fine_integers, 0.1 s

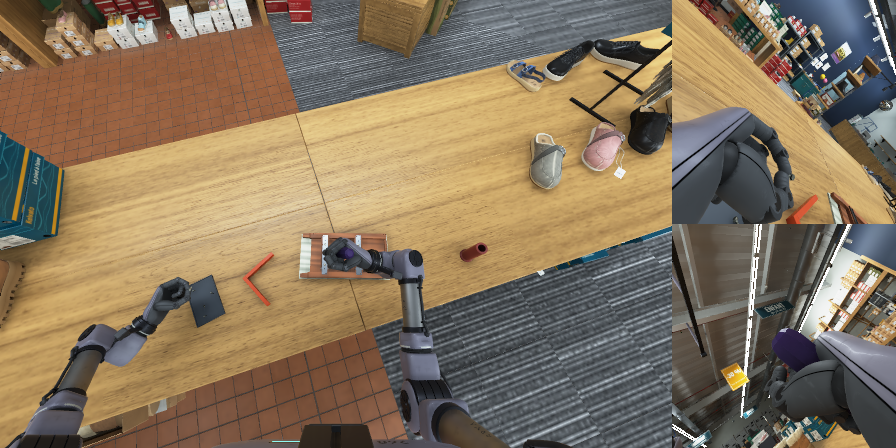R 334 37 1053, -53 83 20, 79 38 48, 0, tips 35 64 103, 21 39 66, 5 38 66, -11 34 62, -26 31 59. L 304 447 868, 34 -93 -13, -93 -35 14, 0, tips 14 -42 108, 21 -49 109, 5 -45 64, -12 -42 57, -28 -39 52. Base. Head 0 69. Camera 215 1 1645, 36 0 -93, 0 -100 0
33364,3663,105291,-3611,-14459,-12554,0,3487,6400,10254,2132,3897,6625,500,3796,6622,-1080,3361,6220,-2571,3119,5897,30416,44711,86796,16158,-9717,12846,0,1431,-4220,10820,2105,-4927,10916,500,-4482,6412,-1166,-4198,5745,-2754,-3931,5228,0,0,0,-2,11999

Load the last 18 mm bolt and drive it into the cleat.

33515,3455,105332,-3643,-14553,-12535,0,3451,6531,10164,2032,4498,5924,700,4704,5734,-880,4164,5425,-2572,4026,4709,30592,44466,86773,16130,-9701,12877,0,1619,-4741,10516,2065,-4479,10585,500,-4432,6379,-1160,-4270,5682,-2743,-3992,5176,-481,1164,452,-1,11999
